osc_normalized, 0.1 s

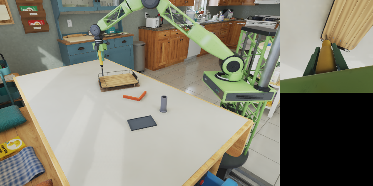R 999 -278 188, 0 -1 -100, -80 60 -1, 34. Base. Camera 730 1107 600, -3 -88 -47, -100 4 -1

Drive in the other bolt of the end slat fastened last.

[0.000, 0.000, -0.014, 0.000, 0.000, 0.000, 0.99, 0.000, 0.000, 0.000]
